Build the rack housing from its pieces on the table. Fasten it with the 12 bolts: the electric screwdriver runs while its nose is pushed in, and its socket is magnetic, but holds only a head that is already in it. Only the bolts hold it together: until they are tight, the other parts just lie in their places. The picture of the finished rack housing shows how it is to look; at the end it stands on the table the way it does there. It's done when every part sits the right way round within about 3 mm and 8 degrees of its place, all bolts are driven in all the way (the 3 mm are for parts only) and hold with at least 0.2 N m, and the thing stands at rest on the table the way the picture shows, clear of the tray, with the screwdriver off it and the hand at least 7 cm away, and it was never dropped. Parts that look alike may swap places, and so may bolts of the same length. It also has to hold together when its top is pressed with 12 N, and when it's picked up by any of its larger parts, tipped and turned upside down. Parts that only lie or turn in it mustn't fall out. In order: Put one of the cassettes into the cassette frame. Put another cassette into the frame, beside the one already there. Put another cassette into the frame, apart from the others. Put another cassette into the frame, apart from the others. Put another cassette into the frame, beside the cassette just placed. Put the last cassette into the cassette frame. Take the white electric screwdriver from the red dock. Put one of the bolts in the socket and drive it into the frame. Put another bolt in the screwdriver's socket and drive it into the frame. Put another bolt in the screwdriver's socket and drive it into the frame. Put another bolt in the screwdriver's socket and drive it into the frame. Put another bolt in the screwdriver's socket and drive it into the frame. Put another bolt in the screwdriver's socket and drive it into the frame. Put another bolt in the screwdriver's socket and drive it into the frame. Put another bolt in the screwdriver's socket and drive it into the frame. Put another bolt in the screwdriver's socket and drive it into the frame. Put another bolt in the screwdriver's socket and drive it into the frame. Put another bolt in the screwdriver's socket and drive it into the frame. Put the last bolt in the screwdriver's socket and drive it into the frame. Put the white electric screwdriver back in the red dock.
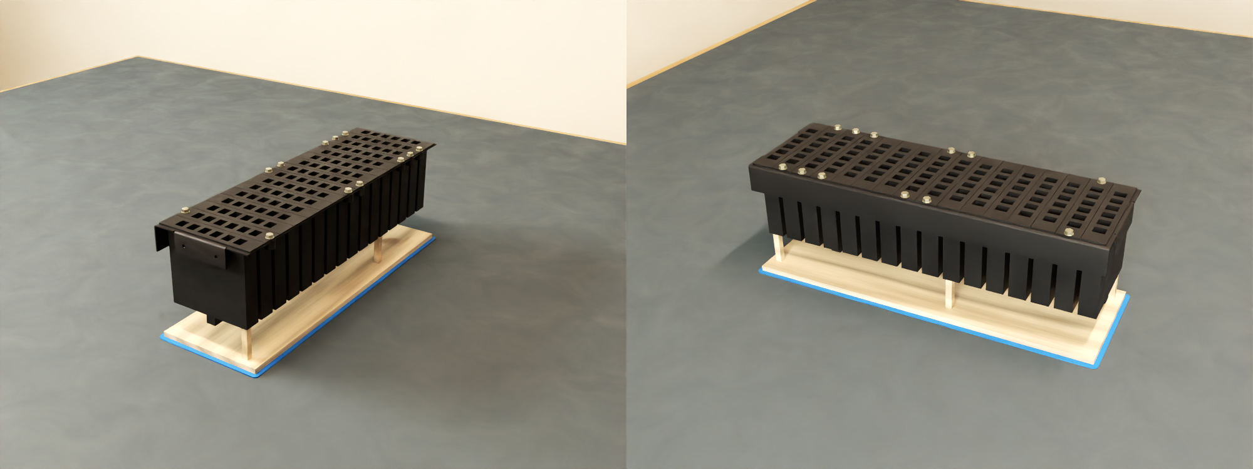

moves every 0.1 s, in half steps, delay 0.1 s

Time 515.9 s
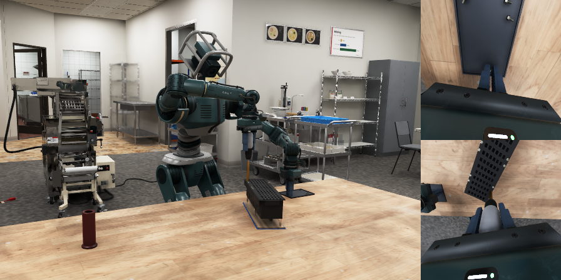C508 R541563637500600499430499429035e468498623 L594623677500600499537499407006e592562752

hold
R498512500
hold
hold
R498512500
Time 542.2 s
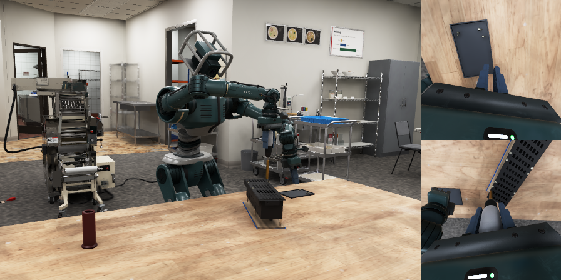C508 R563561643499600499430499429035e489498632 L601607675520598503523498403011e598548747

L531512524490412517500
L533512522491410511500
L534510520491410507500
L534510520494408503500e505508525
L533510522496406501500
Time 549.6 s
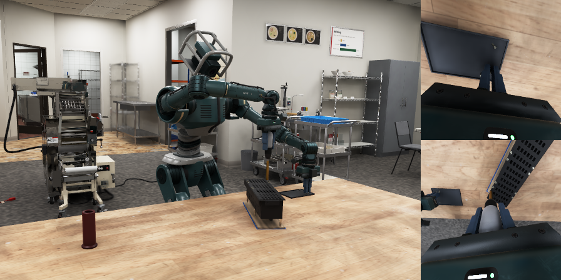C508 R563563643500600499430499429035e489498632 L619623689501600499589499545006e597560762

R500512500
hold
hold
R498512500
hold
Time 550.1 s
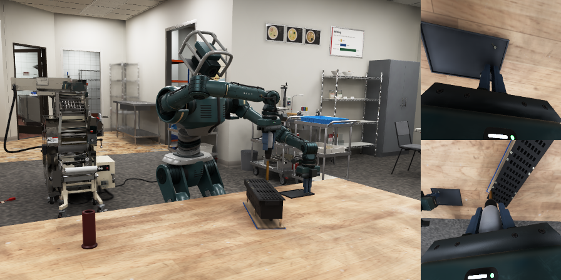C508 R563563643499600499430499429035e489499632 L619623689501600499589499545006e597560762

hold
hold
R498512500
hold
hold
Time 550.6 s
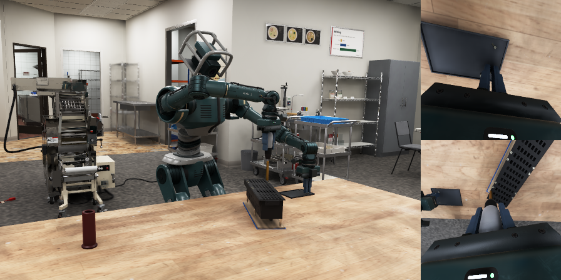C508 R563563643500600499430499429035e489499632 L619623689501600499589499545006e597560762

hold
hold
hold
hold
hold
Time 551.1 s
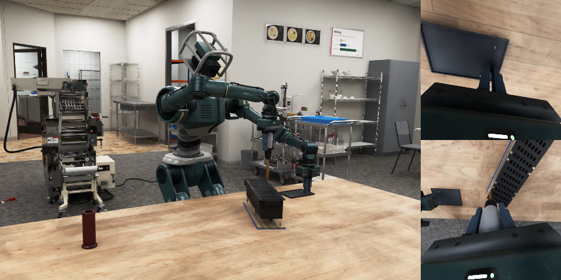C508 R563564643500600499430499429035e489499631 L619623689501600499589499545006e597560762

hold
hold
hold
hold
hold
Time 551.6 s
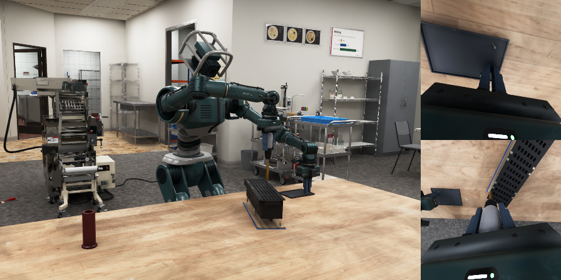C508 R563564643500600499430499429035e489499631 L619623689501600499589499545006e597560762

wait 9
L500500500
R500504500 L500498500
R500496500 L498494502
R502486500 L493490507
R502480500 L486492514500498500500
R500474500 L482496518
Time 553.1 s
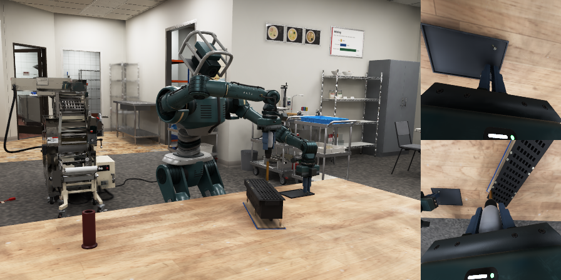C508 R563563643499600499430499429035e489498632 L618622690501600500589499546006e598560763

R500482502 L484502518
L488508513
R500498500 L495510505
hold
L500502500500500500505
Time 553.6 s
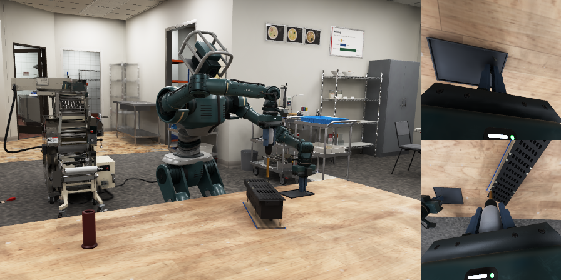C508 R563559643499600499430499429035e489497632 L614622694501600500589499546006e598561768

hold
hold
hold
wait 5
L500500498
L503500494
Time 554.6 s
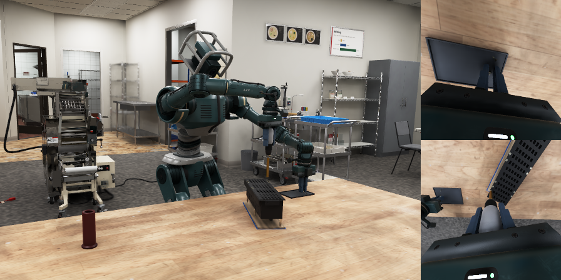C508 R563559643499600499430499429035e489497632 L614623694501600500589499546011e597561768

L506498489
L506496487
L506496487
L506498489
L505498491
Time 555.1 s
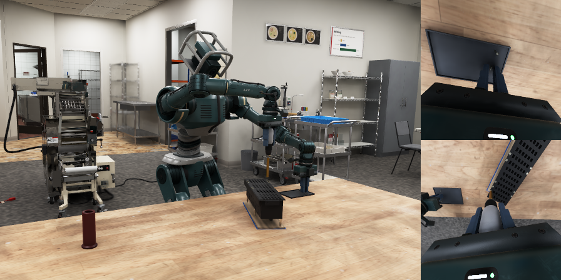C508 R563559643499600499430499429035e489497632 L616622691501600500589499546011e597561764

hold
L501500496
hold
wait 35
L500502500
L500504500
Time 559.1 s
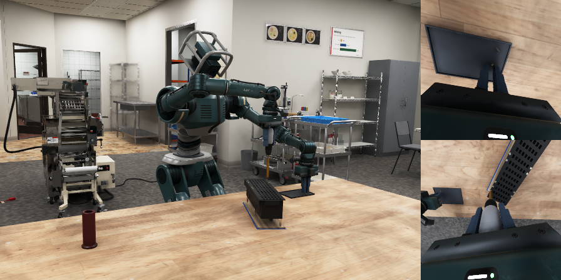C508 R563559643499600499430499429035e489497632 L617622689501600500589499546011e597560763

L500504500
L500504500
hold
hold
L500500500502500500497
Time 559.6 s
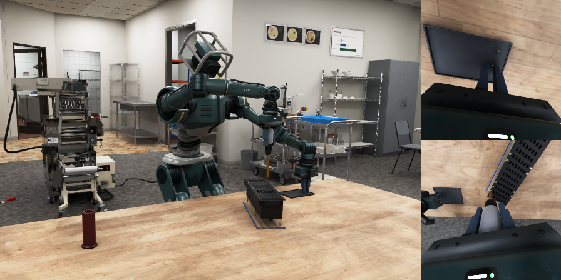C508 R563559643499600499430499429035e489497632 L617623689501600500589499546011e597561763

L500500500502500500507
L500500500500500500497
hold
hold
hold
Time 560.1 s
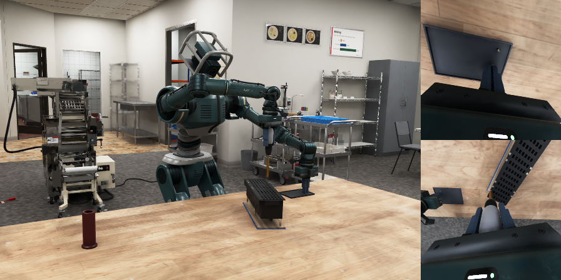C508 R563559643499600499430499429035e489497632 L617623689501600500589499546002e597561762

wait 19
R498498502
R495494509 L500494500500498500500
R491486523 L494486499500494500500
R482476542 L478476495500478500500e504494501
R474470559 L459472489500458502500
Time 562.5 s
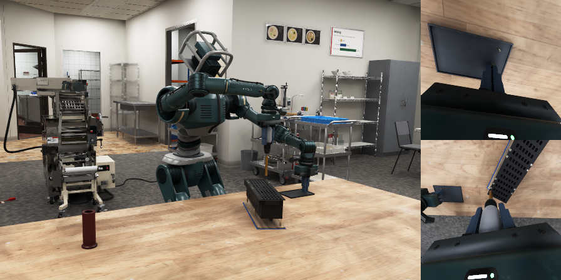C508 R562557647499600499430498429035e488496632 L616621689501600500587499550002e597560762

R469464571e487466506 L436468482502436502500
R468464575 L416468477505420507500
R471472567 L407468474506416513500
R477486552 L403470473509416521500
R486502532 L401468473510422532500
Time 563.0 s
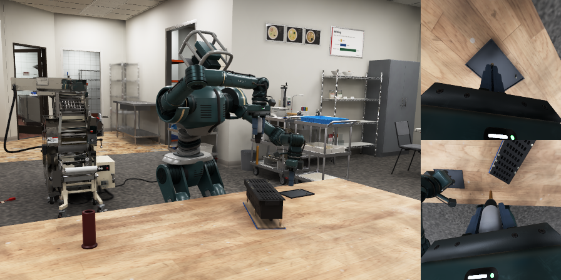C508 R554550663499600498430498429035e485488634 L598613684495600502544500590002e594564758

R494514515 L401468473507430541500
R497516506 L409470472502442551500
R500512502e500500500 L417470473497452556500e471532502
R500506500 L425470474490462559500
L430470477486470563500
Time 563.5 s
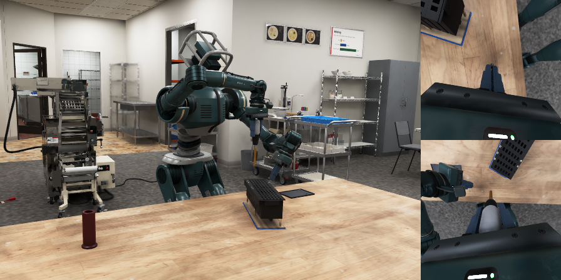C508 R552553668499600499430499429035e486489634 L571603676451586490480500598002e585572754

R500500500 L436470478482476564500
L442470478480480564500
L448470481478486564500
L456474484476490559500
L469480488480492544500
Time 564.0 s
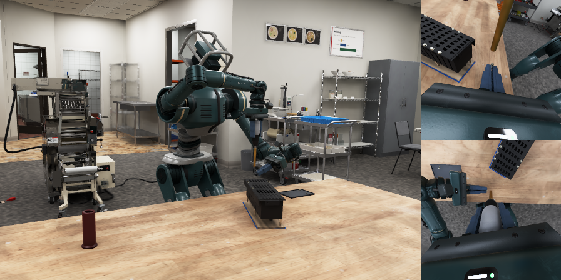C508 R552553668499600499430499429035e486489634 L555595670415540465462500592002e573583758

L481488491488494527500
L488494496494498513500
hold
L498500500
hold
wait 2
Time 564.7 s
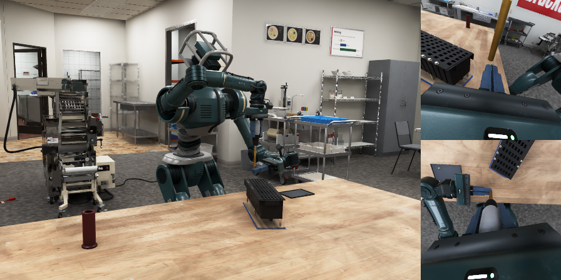C508 R552553668499600499430498429035e486489634 L551593668411521459458500591002e565587758

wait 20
R498500500
R498500502
R498502504
R497504506
R495506505
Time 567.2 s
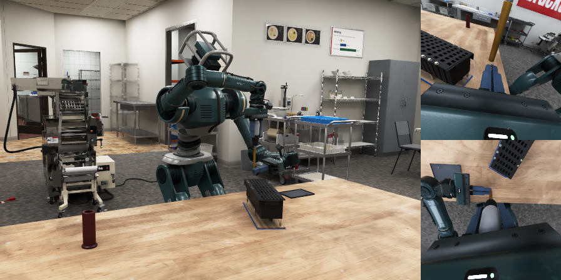C508 R551553668499600499430499429035e486489634 L551593668411521459459500591002e566587758

R498504504
R500504502
hold
R500504500
R498506500
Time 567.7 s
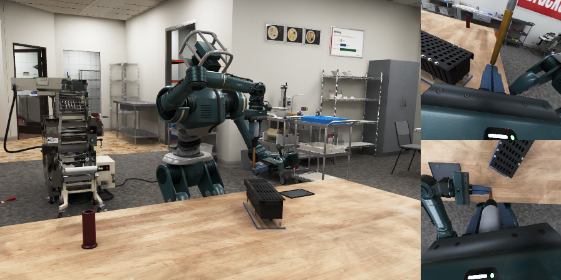C508 R551555669499600499430498429035e486489633 L551593668411521459459500591002e566587758

R498508500
R498510500
R498512500 L500496500498500502500
R498510500 L500494500497500506500
R498510500 L498494498494500511500
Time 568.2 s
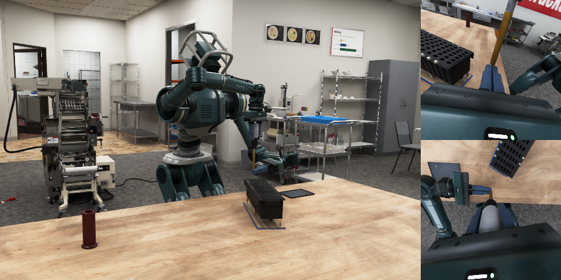C508 R551557669499600499430499429035e486490633 L551594668411521459458500591002e565588758

R498510500 L498494498492500515500
R500510502 L498496500491500519500
L498494500489500521500
R500508500 L498494500491500519500
L498496500494500513500
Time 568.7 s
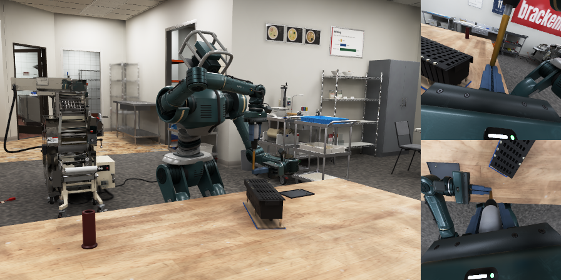C508 R551557669499600499430498429035e486490633 L550593668409504459459500591002e563588757

L498496500495500509500
R498504500
R498502500
R498502500
R500500500
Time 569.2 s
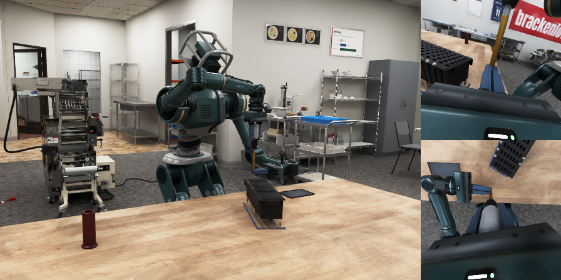C508 R551557669499600499430499429035e486490633 L550593668409499459459501591003e561589756

R500500500
hold
L500498500
R498502500
hold
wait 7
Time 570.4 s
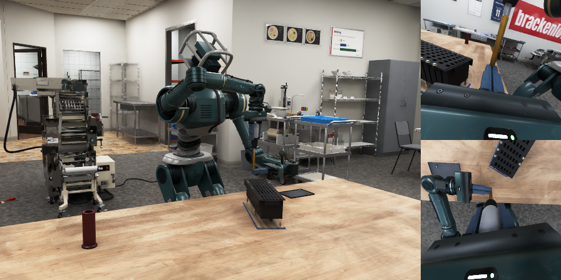C508 R551556669499600499430499429035e486490633 L550593668409499459459501591002e561589756

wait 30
R500502500
R500500500
hold
R500498500
R500496500 L500498500500500502507
L500500500
L500502500500500500500
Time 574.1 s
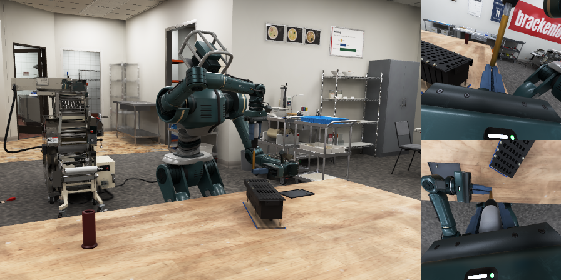C508 R551556669499600499430499429035e486490633 L550593668409498458458501591007e561589756

R500492500
R500486500
R497480492 L502502502
R493478479 L505504505500500498504
R485486458e469494488 L511508506503502492500
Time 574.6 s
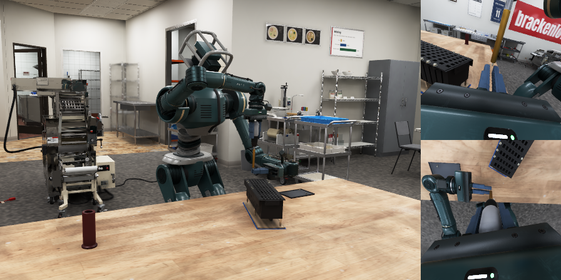C508 R551554668499600499430498429035e485489633 L550593668409498458458501591007e561589756

R478498439 L515512506508502483500
R472506422 L523518507515504466500
R469512413 L529520508520506452500
R470518421 L535522509523510445500
R476520436e464514485 L539522511522512442500
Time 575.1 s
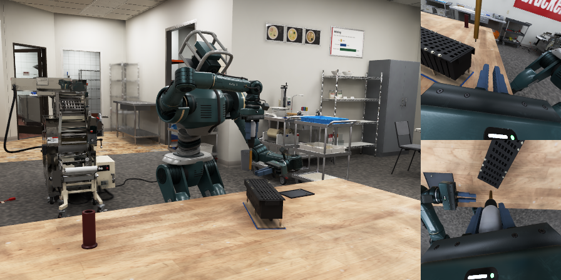C508 R545554651499600499430499429035e474492627 L555597670410524463462501592011e569586757

R487522462 L543522514520516440500
R494524483 L549522514518520438500
R499518496500500500500 L555520515516524438500
R498510500 L556520517512530439500
R498504500 L560518516507536442500
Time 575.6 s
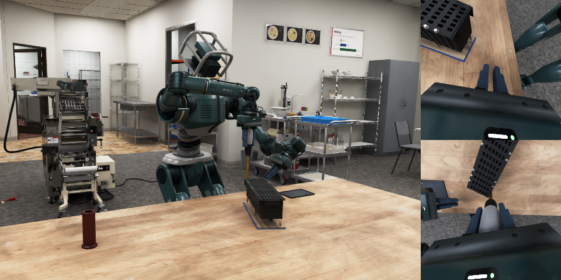C508 R541560641499600499430499429035e469496624 L568603673436575485478501598011e582575753

R500502500 L567518515503540446500
R500502500 L575518516498548449500
R500502502 L581516516494558453500
L585516515491568461500
R500500500 L587516513490576470500
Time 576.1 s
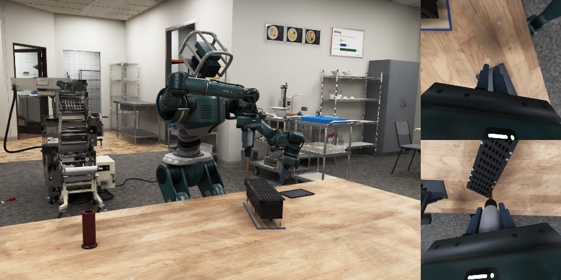C508 R541561641499600499430499429035e469496624 L587608678480598504522501598011e590565751

L583516513488582480500
L579516512492584487500
L573516511495582493500
L565518512496578498500
L547520508498560500500e511484507
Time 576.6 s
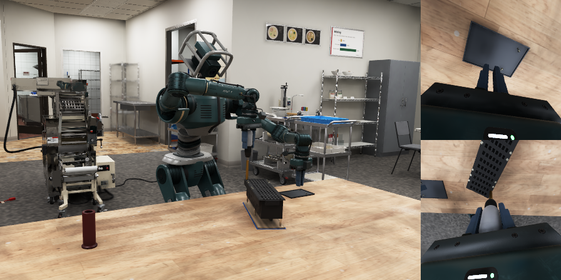C508 R541562641499600499430499429035e469496624 L609612682500600502583499555011e596558755

L529524506498538500500
L514520502498518500500
L504516502500506500500
L500508500
hold
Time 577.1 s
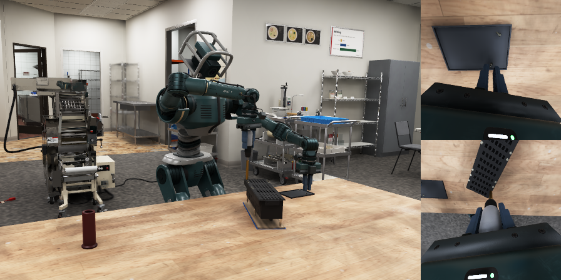C508 R541562641499600499430499429035e469496624 L617618683500600500597500526011e597557756

hold
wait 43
L500504502
R500500500 L499508504
R500504500 L499514506
R498506500 L499518508500502498500
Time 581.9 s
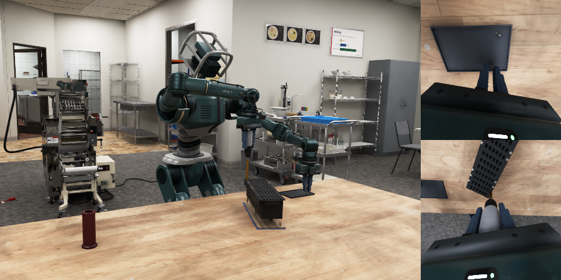C508 R541562641499600499430499429035e469496624 L617619683500600500597500526011e597557756

R498508500 L499516506
R498510500 L498512502
R498512500 L500508500
R498512500 L500506500
L500504498
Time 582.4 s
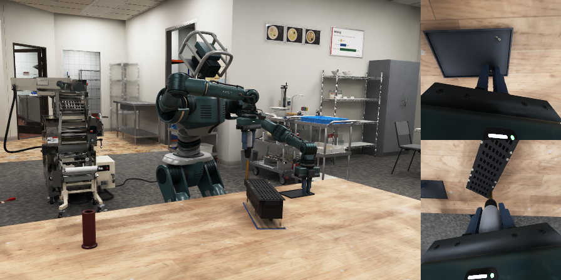C508 R541563641499600499430499429035e468497624 L616622685501600500597499525011e597559757

R498510500
hold
hold
L500502498500500500497
R498510500 L500502498500500500507
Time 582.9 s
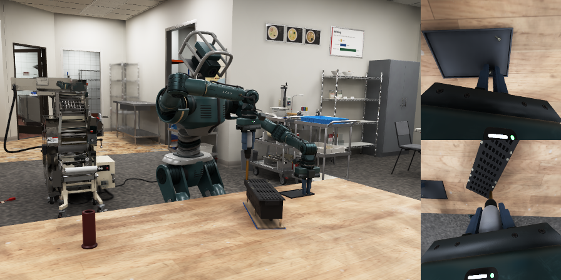C508 R541563641500600499430499429035e468497624 L616623685501600500597499525011e597559757

L500502500500500500507
L500502500500500500507
L502502500500500500507
hold
L502502500500500500507
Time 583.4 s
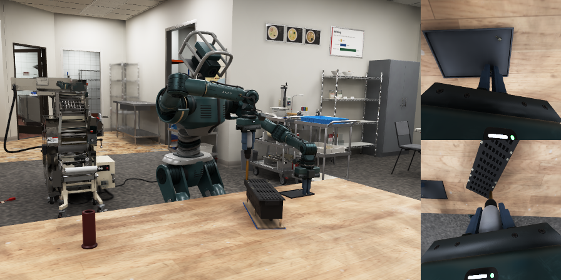C508 R541563641500600499430499429035e468497624 L616623684501600500597499525007e597559757

R498510500
hold
hold
R500510500
hold
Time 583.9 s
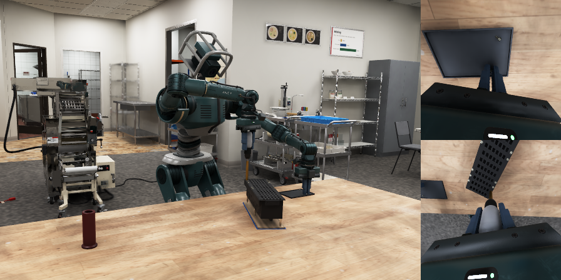C508 R541563641500600499430499429035e468497624 L616623685501600500597499525006e597559757

R498510500
hold
R498510500
hold
R498512500
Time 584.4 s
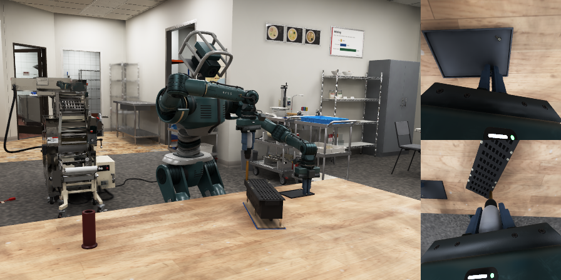C508 R541563641500600499430499429035e468497624 L616623685501600500597499525006e597559757

hold
hold
hold
R500510500
hold
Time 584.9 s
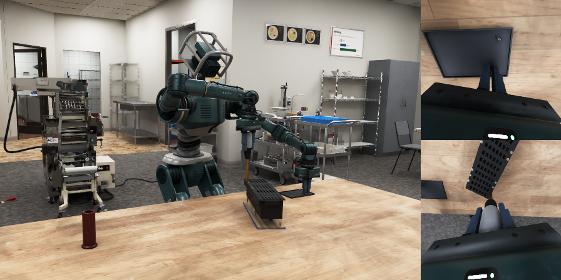C508 R541564641500600499430499429035e468498624 L616623685501600500597499525006e597559757

hold
R498510500
hold
hold
hold
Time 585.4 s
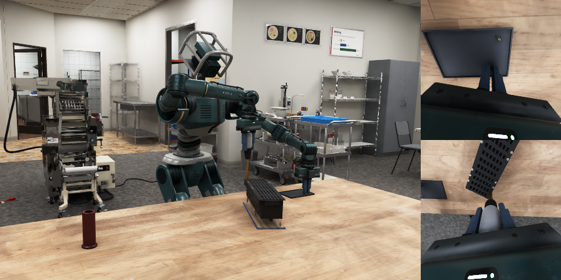C508 R541564641500600499430499429035e469498624 L616623685501600500597499525006e597559757

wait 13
R500504500 L500500500
R500498500 L500496500
R500488500 L497492506
R500478502e499484504 L493490511500498500500
R500474502 L490496517
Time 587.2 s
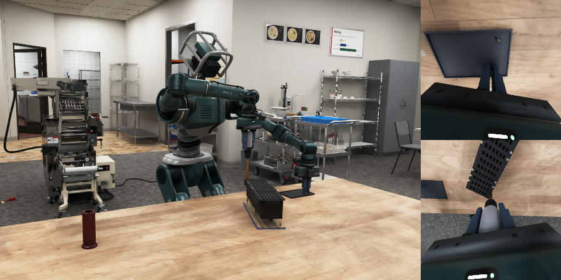C508 R541562641499600499430499429035e469497624 L616622685501600500597499525006e597559758

R500480502 L490500517
L493506511
L498508504
R500498500 L500506502
L500504502500498500515
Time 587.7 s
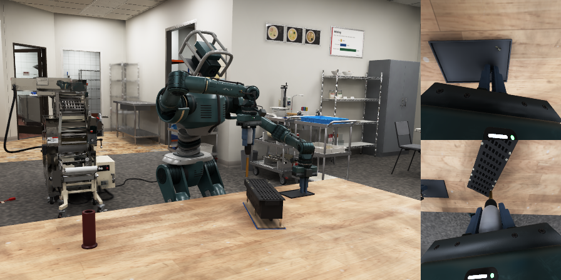C508 R541559641499600499430499429035e468495624 L614622688501600500597499526006e597559762

L502502500500498500505
L500500500
hold
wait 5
L502500498
L502500496
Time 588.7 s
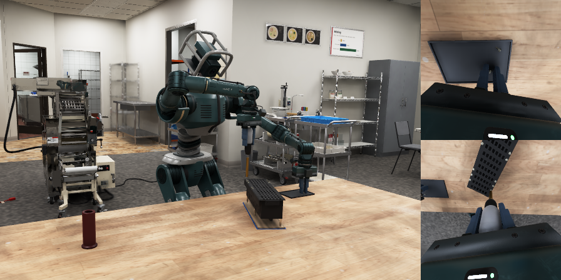C508 R541559641499600499430499429035e468495624 L614623688501600500596499527011e597560762

L501498492
L501496490
L502496488
L504498488
L503498490
